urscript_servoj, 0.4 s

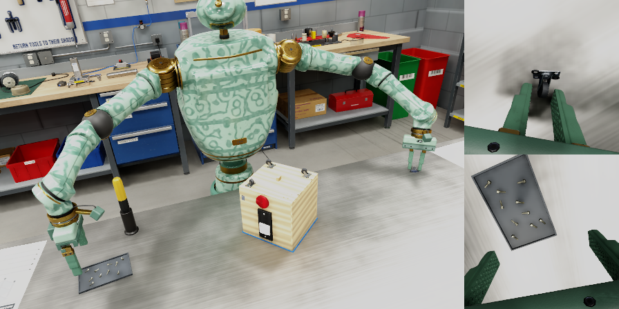R joints 74 53 -70 41 109 -97 -73, 532 -565 115, -1 -1 -100, 100 0 -1, 105. L joints 44 76 -73 52 137 -62 -66, 372 645 15, 19 -18 -97, -67 -74 1, 24. Torso joints 330. Base. Camera 1303 -293 730, -87 19 -46, 26 96 -9
servoj([1.2917, 0.9163, -1.2147, 0.7174, 1.9004, -1.6939, -1.2786]) # right
rq_move(12) # right
servoj([0.7752, 1.3192, -1.2685, 0.9068, 2.3966, -1.0768, -1.1436]) # left
rq_move(199) # left
set_torso([0.330])
set_base([0.000, 0.000, 0.0000])

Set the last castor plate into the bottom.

servoj([0.7769, 1.3247, -1.2681, 0.9138, 2.3953, -1.0791, -1.1386]) # left
rq_move(255) # left
set_base([0.000, 0.000, 0.0001])
